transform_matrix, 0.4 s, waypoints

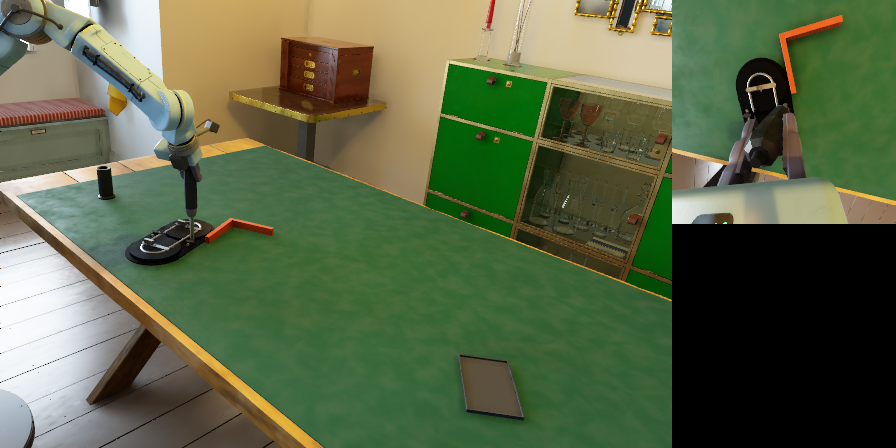R 582 -315 189, 41 16 -90, 37 -93 0, 28. Base. Camera -98 -1344 640, 69 59 -42, 67 -73 8
matrix: 0.834 0.372 0.408 0.582 0.334 -0.928 0.165 -0.315 0.440 -0.001 -0.898 0.189; gripper: 0.028
base: 0.000 0.000 0.000

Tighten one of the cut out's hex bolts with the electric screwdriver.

matrix: 0.837 0.374 0.400 0.583 0.339 -0.927 0.158 -0.314 0.430 0.003 -0.903 0.185; gripper: 0.001
base: 0.000 0.001 0.000
